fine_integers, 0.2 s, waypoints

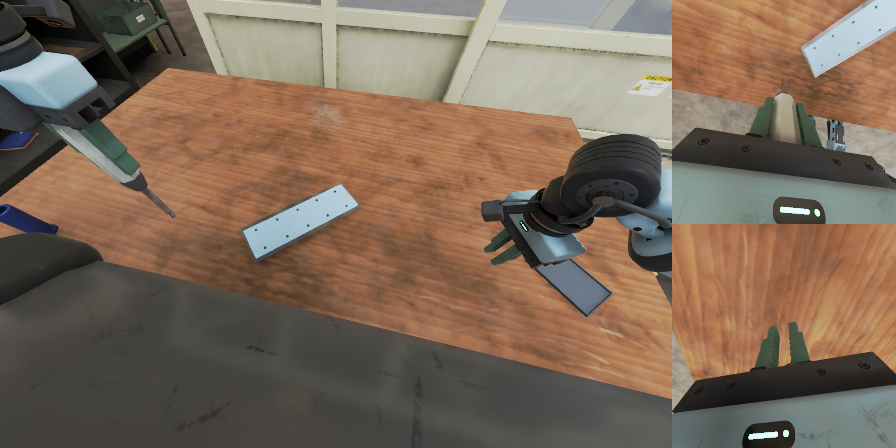R 433 -244 872, 0 0 -100, 93 37 0, 15. L 351 361 1052, 0 0 -100, -1 -100 0, 30. Base. Camera 191 15 1267, 51 12 -85, 22 -97 0
43269,-24435,87196,-17624,-25978,68,1496,35115,36105,105237,-31409,159,13,2955,0,0,0

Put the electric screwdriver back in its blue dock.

43259,-24425,87203,-17628,-25980,75,1496,35105,36129,105315,-31417,158,11,1446,-143,1359,0
